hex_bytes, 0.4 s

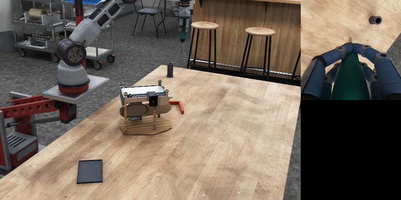R 207 487 2156, 0 100 0, -1 0 100, 0, tips 21 -3 143, 18 9 146, -18 5 146, -18 -7 146. Base. Camera 825, 1 40 92, 100 -2 0

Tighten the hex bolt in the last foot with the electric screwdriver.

6BD4416097FA7FD775FFF800800800800800800800800800800800800800800800
